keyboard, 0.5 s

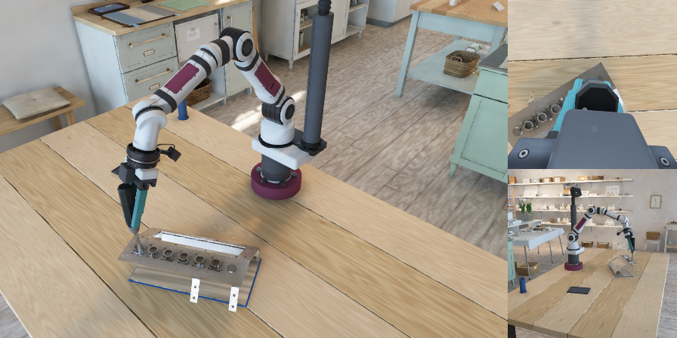R -277 623 668, -26 94 -23, -64 1 77, 28. Camera 850, 0 59 81, 100 0 0

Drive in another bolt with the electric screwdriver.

> x28
